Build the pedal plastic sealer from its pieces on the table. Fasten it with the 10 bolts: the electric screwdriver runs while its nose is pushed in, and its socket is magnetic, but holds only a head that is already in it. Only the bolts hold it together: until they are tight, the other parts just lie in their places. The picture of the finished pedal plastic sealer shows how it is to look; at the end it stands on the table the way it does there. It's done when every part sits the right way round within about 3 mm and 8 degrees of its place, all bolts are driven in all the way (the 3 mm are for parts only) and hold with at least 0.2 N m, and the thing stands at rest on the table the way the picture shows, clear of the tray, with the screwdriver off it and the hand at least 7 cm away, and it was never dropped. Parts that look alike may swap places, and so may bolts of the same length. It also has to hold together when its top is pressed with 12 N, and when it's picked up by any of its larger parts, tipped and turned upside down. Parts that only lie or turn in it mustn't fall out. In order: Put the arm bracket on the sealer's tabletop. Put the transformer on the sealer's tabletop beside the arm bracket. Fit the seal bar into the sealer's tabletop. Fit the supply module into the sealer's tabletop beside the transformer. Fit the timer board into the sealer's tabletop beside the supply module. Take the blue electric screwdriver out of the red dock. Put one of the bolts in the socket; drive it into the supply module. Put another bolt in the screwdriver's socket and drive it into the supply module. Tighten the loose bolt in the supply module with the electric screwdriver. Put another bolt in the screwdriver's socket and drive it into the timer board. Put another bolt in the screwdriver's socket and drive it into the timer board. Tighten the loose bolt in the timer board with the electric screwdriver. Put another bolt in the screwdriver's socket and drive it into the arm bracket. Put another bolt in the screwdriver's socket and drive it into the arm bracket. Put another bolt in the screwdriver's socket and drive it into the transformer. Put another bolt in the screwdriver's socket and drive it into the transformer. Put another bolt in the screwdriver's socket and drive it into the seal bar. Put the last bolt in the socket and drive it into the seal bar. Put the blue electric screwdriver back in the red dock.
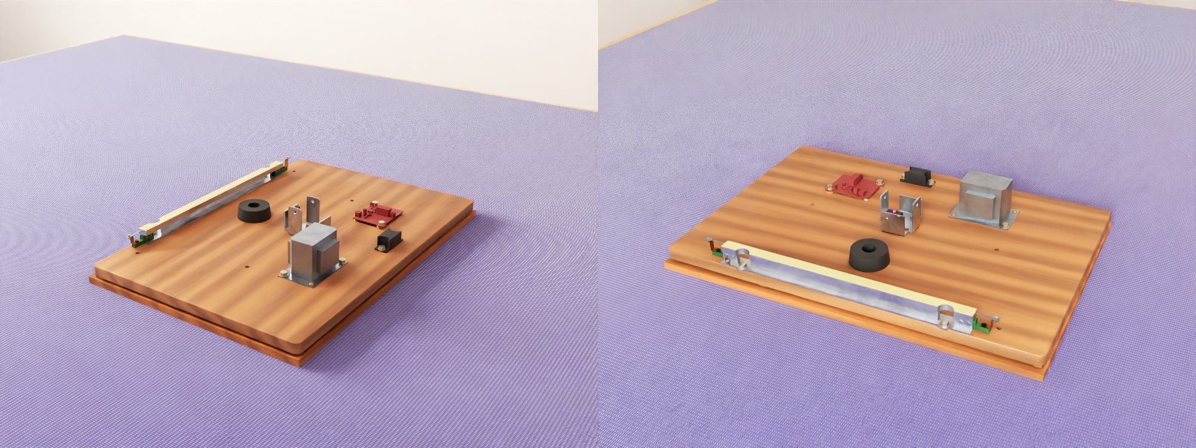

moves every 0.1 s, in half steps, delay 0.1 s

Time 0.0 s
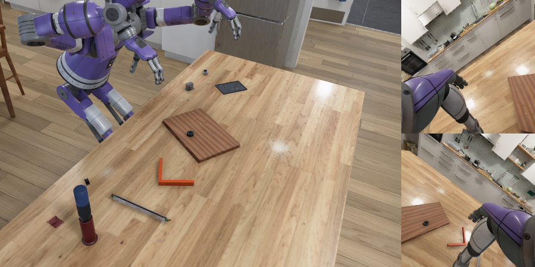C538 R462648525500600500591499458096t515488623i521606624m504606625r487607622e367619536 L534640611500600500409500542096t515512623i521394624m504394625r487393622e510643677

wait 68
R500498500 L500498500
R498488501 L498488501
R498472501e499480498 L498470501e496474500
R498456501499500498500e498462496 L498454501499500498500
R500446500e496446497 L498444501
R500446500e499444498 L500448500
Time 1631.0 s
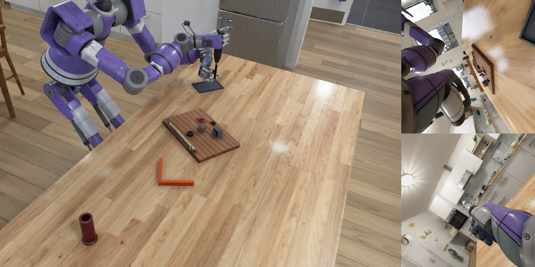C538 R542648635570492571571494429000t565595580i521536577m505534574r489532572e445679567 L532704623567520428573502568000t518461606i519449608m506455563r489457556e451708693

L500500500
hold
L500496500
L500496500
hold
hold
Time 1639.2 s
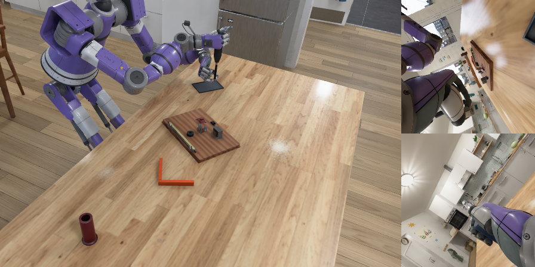C538 R542648635570492571571494429000t565595580i521536577m505534574r489532572e445679567 L533704623571520433568502573000t519461607i519449608m506455563r489457556e449709693

L499504498
L500504500
hold
hold
hold
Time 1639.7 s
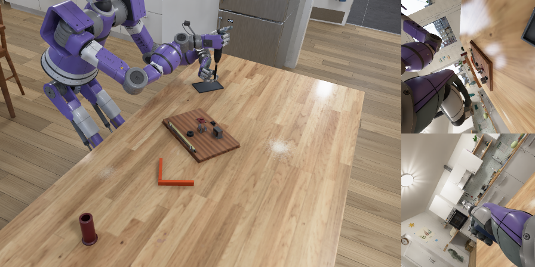C538 R542648635570492571571494429000t565595580i521536577m505534574r489532572e445679567 L533704623571520433568502573000t518461606i519449608m506455563r489457556e449709693

hold
hold
hold
hold
hold
hold
hold
Lt499494496
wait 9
L500500500500502500500
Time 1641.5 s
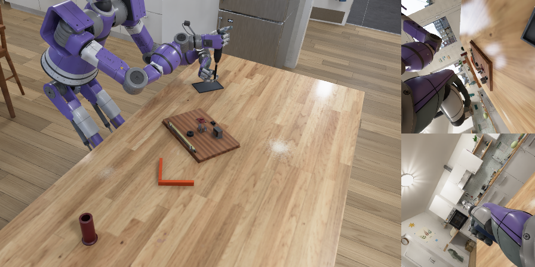C538 R542648635570492571571494429000t565595580i521536577m505534574r489532572e445679567 L533704623571520433568502573000t518461606i519449608m506455563r489457556e449709693

L499500503500516500500
L501498506500528500500
L501496506499522498500
L501494502
L497496499500502500500
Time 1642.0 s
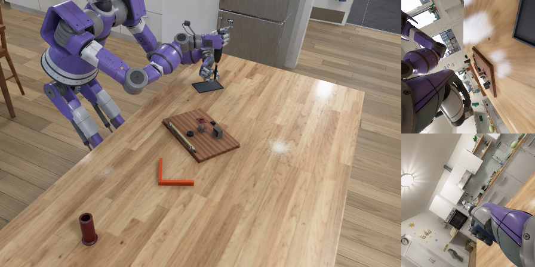C538 R542648635570492571571494429000t565595580i521536577m505534574r489532572e445679567 L532704623561519423578502563000t518461606i519449608m506455563r489457556e454706693

hold
L500500500i501504497
L503502501
hold
L500500500
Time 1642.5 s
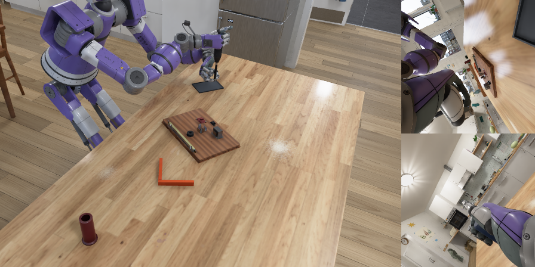C538 R542648635570492571571494429000t565595580i521536577m505534574r489532572e445679567 L533704623561519423578502563000t518461606i519449607m506455563r489457556e455706693

hold
L500498500
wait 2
L497500499
L496502500
hold
L498500501
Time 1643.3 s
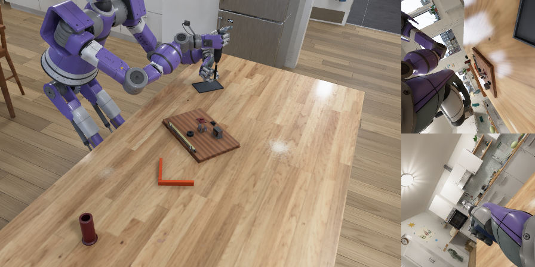C538 R542648635570492571571494429000t565595580i521536577m505534574r489532572e445679567 L532704623561519423578502563000t517461606i519449607m506455563r489457556e454706693

L500496500t500494496
L500496500
hold
hold
L499500498
L501502497
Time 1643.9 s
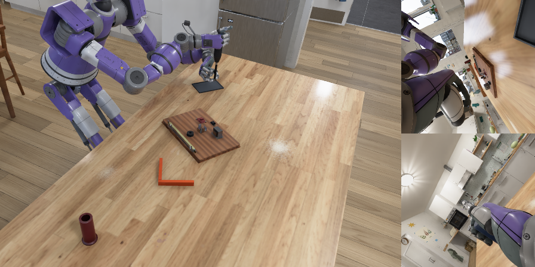C538 R542648635570492571571494429000t565595580i521536577m505534574r489532572e445679567 L532704623561519423578502563000t518461606i519449607m506455563r489457556e454706693

hold
hold
hold
L500498500
hold
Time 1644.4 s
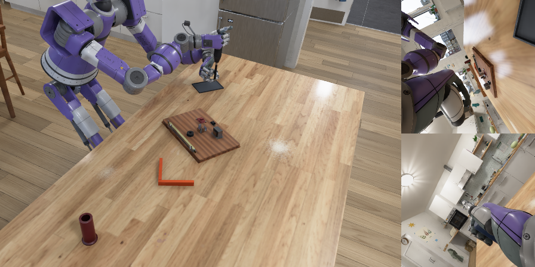C538 R542648635570492571571494429000t565595580i521536577m505534574r489532572e445679567 L532704623561519423578502563000t518461606i519449607m506455563r489457556e455706693

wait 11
L498500501
L499502503
hold
hold
Li500504498
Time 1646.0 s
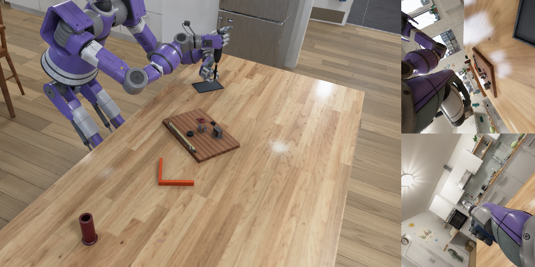C538 R542648635570492571571494429000t565595580i521536577m505534574r489532572e445679567 L532704623561519423578502563000t518461606i519449607m506455563r489457556e454706693

hold
hold
Lt501493496i501505498
hold
hold
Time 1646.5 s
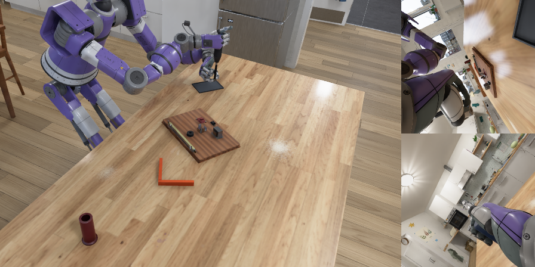C538 R542648635570492571571494429000t565595580i521536577m505534574r489532572e445679567 L532704623561519423578502563000t517461606i519449608m506455563r489457556e454706693

hold
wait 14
L497500499500494500500
L496500497500486500500
L495500496500486500500
Lt501494496
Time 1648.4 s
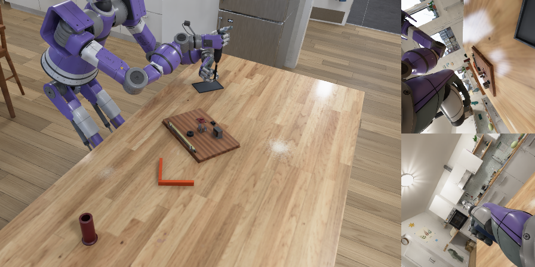C538 R542648635570492571571494429000t565595580i521536577m505534574r489532572e445679567 L532704623565519427574502567000t517460606i519448608m506455563r489457556e451708693

L499498498i501505496
L501498497
L503500496t501498500i501504497m500500501r500500501
Lm500500502r501501502
L502500499m500500503r501501503
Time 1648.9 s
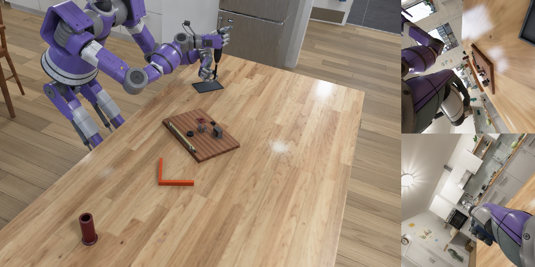C538 R542648635570492571571494429000t565595580i521536577m505534574r489532572e445679567 L532704622567519428573502568000t517459604i519448608m506455563r489457556e451708693

L503498501
Lt501497499i501505496r500500501
L502498504t501496499i501506496m500500499r500500499
L500500504r500499498
L498500505m500500498
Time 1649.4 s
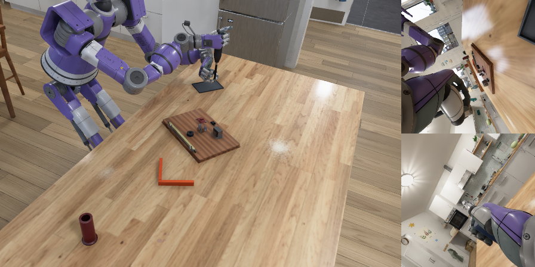C538 R542648635570492571571494429000t565595580i521536577m505534574r489532572e445679567 L533704623567519428573502568000t518458605i520448609m506455565r490458558e452708693

L497500504t501498500i500505497m500501500r499500500
L496500502m500500501r500501501
L496500502m500500502r500501502
L496498500m500500502
hold
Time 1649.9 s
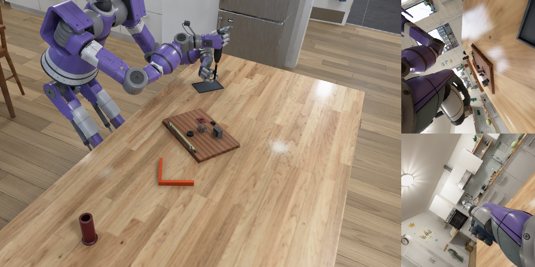C538 R542648635570492571571494429000t565595580i521536577m505534574r489532572e445679567 L532704623567519428573502568000t517458605i519448609m506456566r490458558e451708693

L496498497r500500501
hold
L498498496
L501498497
L503500496t501496498i501504497
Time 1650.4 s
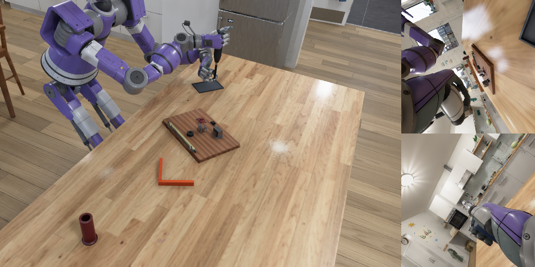C538 R542648635570492571571494429000t565595580i521536577m505534574r489532572e445679566 L532704623567519428573502568000t518459606i520450608m506456567r490458559e451708693

Lt501495498i501505497m500500499r500500499
L502500499t501495497i501505496m500500498r500499498
L503498501t500495497
L504498500m500499498r500499498
L503500501t500495497m500499498
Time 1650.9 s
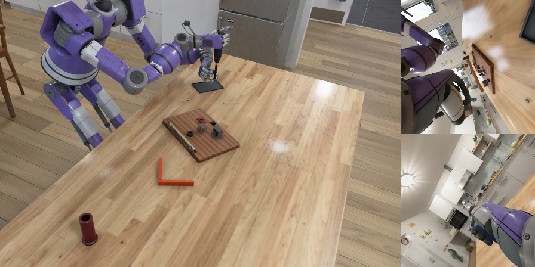C538 R542648635570492571571494429000t565595580i521536577m505534574r489532572e445679567 L532704622567519428573502568000t518458606i520450608m506456565r490457558e452708693

L499500503r500500499
L497500504r500500499
hold
hold
hold
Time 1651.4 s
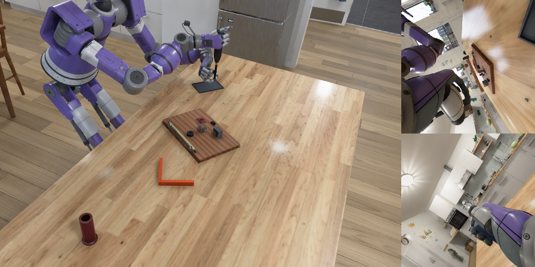C538 R542648635570492571571494429000t565595580i521536577m505534574r489532572e445679567 L532704623567519428573502568000t518458606i520450608m506455563r490457556e451708693

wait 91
Lt500499499i500501498m500501504r500501503
Lt500504500i499495499m500502508r500502508
Lt500507501i499492500m500501507r500501507
Li499492501m500500506r500501506
Li498495501m500500505r500501504
Lm500500503
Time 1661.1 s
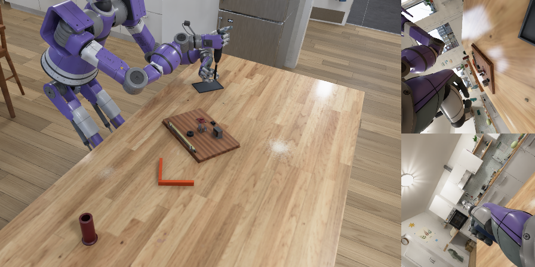C538 R542648635570492571571494429000t565595580i521536577m505534574r489532572e445679567 L532704623567519428573502568001t518465606i519441608m506457573r490459565e451708693

Li499500500
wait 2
Re502492495
R498496501e504486491 L498500501
R500492500e508482489 L496500505
R500486500e510478488 L491502509
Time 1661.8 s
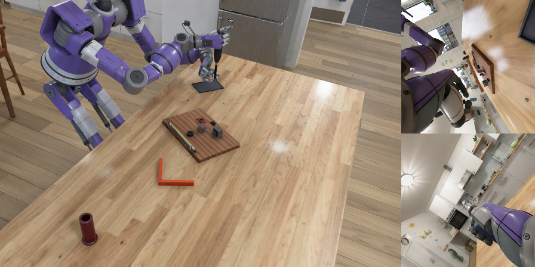C538 R541648635570492571571494429000t565595580i521536577m505534574r489532572e446678566 L532704623567519428573502568002t518465606i518441608m506457574r490460566e451708693

R499482498 L489502514501498502500
R496484493 L489502522502496508500
R492492480 L491502527503490514500
R484500461498504501500 L498500530504482525500
R477506447498506501500 L505498531507474535500
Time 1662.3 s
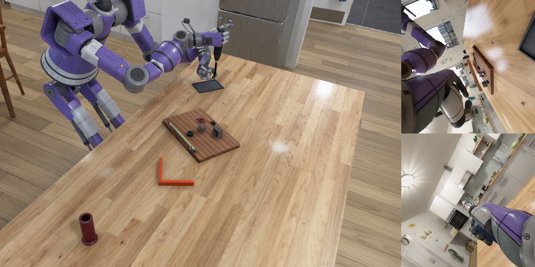C538 R540645633570492571570494429000t565595580i521536577m505534574r489532572e445676561 L530705628569526432569506572002t518465606i518441608m506457574r490460566e447708698

R473508438500506500500e471516452 L515496530508468543500
R473506433500506500500 L525496523508464547500
R473508435498506501500e467510449 L531498511507462548500e522488504
R472508436498506501500e467508449 L533498499506462546500
R472508436500506500500 L538500487504460547500
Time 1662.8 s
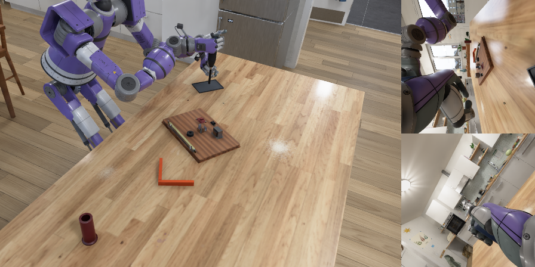C538 R534647616574492566566494425000t565595580i521536577m505534574r489532572e436681549 L536705635569557456538523590002t518465606i518441608m506457574r490460566e451705701

R474506437500506500500e456534475 L541502479503460546500
R477510438498508501500e450548490 L543502474502458544500
R477514438498508501500 L542504472504460543500
R474516437500506500500 L544506473502460544500
R472516436500506500500 L545506475502458544500e554482439
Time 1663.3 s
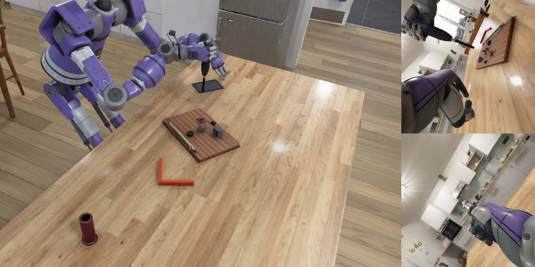C538 R527650600579492561561493421000t565595580i521536577m505534574r489532572e424689543 L546707630552583481495526596002t518465606i518441608m506457574r490460566e464701691

R473516438498506501500 L548506475502458544500
R474516441498506501500e452524484 L546506476504460543500
R475516439500508500500 L548506475504460543500
R476516445500506500500 L545508475503460541500
R483510457498504501500 L540506477503466537500
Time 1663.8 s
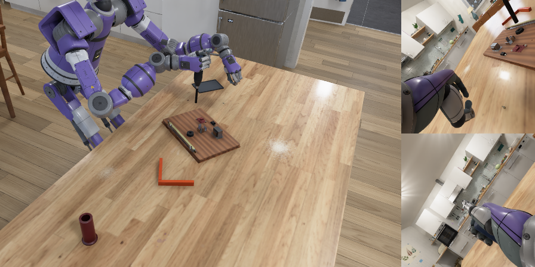C538 R520655583582492557556493418000t565595580i521536577m505534574r489532572e412694537 L557710624520598497452513587002t518465606i518441608m506457574r490460566e478691675

R488506472498504501500 L531504482502472530500
R495502487 L521504489501480520500
R498500496 L511504495501488511500
L504500498
hold
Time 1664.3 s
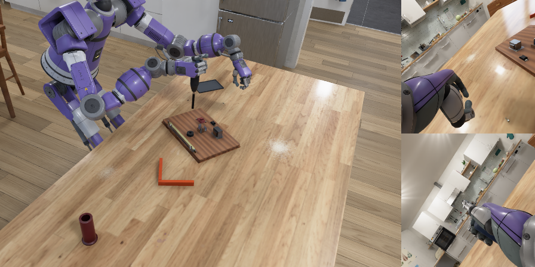C538 R518656578583492555555493417000t565595580i521536577m505534574r489532572e409694536 L562711621500600500435500576002t518465606i518441608m506457574r490460566e484684667

L500500500500500500500
hold
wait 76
L500500500500496500500
R500498500501500502500 L498502501500490500500
R499500498 L492506502500482500500
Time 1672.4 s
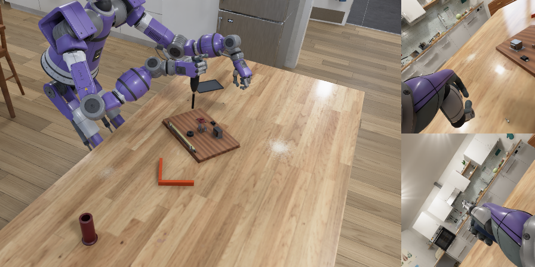C538 R518656578583492555555493417000t565595580i521536577m505534574r489532572e409694536 L562711621500600500434500575002t518465606i518441608m506457574r490460566e483684667

R499498498 L488510504500472500500
L484512504500460500500
L479516504500450500500
L475518504500444500500
L475520504500442500500
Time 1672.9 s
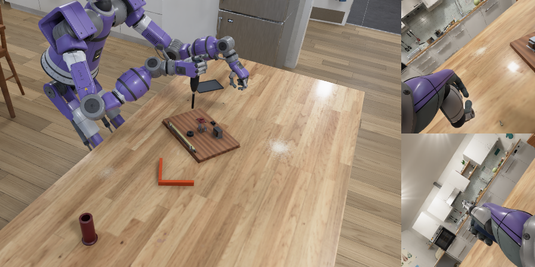C538 R518656578583491555555494416000t565595580i521536577m505534574r489532572e409694536 L559714622500600500413500549002t518465606i518441608m506457574r490460566e476693667

L476520506502442499500
L477520503502442499500e479520490
L477520503502440499500e490510503
L478518505502440499500
L475518504501442497500e495504491
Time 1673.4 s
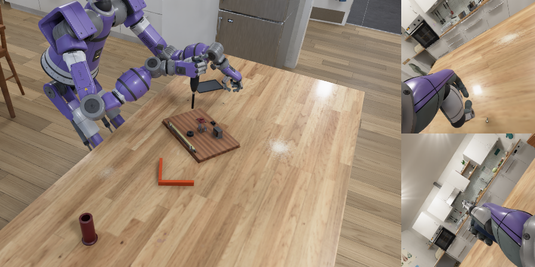C538 R518656578583492555555494416000t565595580i521536577m505534574r489532572e409694536 L553719623501600500400501498002t518465606i518441608m506457574r490460566e471698664

L473518500503442496500e501498493
L476518506503442496500e504494491
L477518503502442495500
L479518504503446496500
L480516501503452496500
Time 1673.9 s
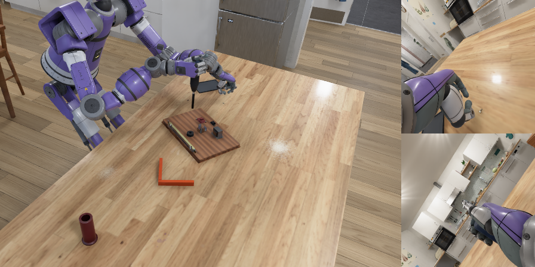C538 R518656578583492555555494416000t565595580i521536577m505534574r489532572e409694536 L546724624504600503414505449002t518465606i518441608m506457574r490460566e470698659

L483512502501462497500
L487508502502474499500
L494504501502484499500
hold
hold
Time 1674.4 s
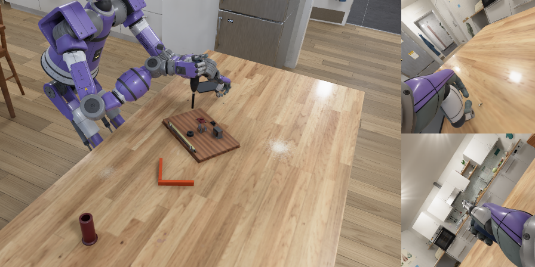C538 R518656578583492555555494416000t565595580i521536577m505534574r489532572e409694536 L543726625505600505431507428002t518465606i518441608m506457574r490460566e469697654

hold
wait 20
L502508499500502500500
L506520495500506500500
L509534491500510500500
L511540490498514501500
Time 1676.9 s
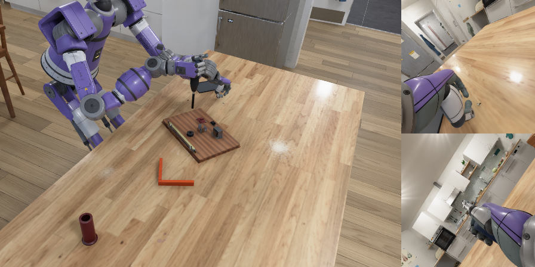C538 R518656578583492555555494416000t565595580i521536577m505534574r489532572e409694536 L544729624505600505429507430002t518465606i518441608m506457574r490460566e468698654

L509538491
L504528495500506500500
L501518497
L501512502
hold
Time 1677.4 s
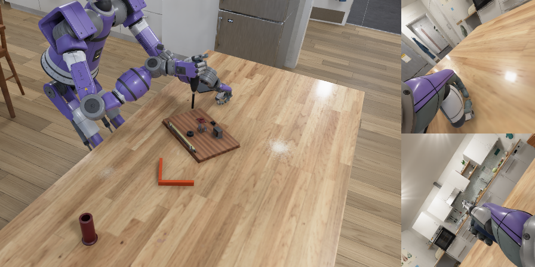C538 R518656578583492555555494416000t565595580i521536577m505534574r489532572e409694536 L546737622505600505424507435002t518465606i518441608m506457574r490460566e468699654

hold
L500502500t499500500
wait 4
Lt500499501i500502500
Lt500496500i501505500
hold
Li501505500
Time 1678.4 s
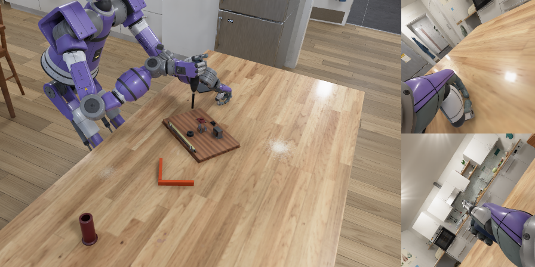C538 R518656578583492555555494416000t565595580i521536577m505534574r489532572e409694536 L546737622505600505424507435000t517463606i519445608m506457574r490460566e468699654

Li500505500
Lt500498501
Lt500502499i500501499
L500504500t500499498i500502498m500500498r500500498
Lm500500497r500500497
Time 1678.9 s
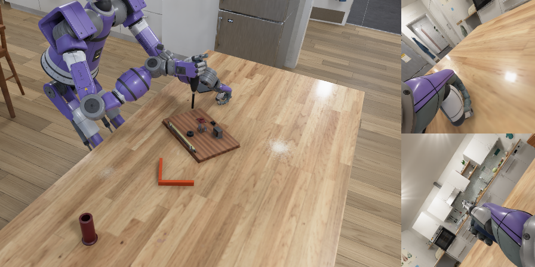C538 R518656578583492555555494416000t565595580i521536577m505534574r489532572e409694536 L546737623505600505424507435000t517462605i519448607m506457573r490460566e468699654

Lt501496499i501504499m500500497
Lm500500497r500500497
Lm500500497r500500497
Lt500497499m500500497
Li500504498m500500497r500500497
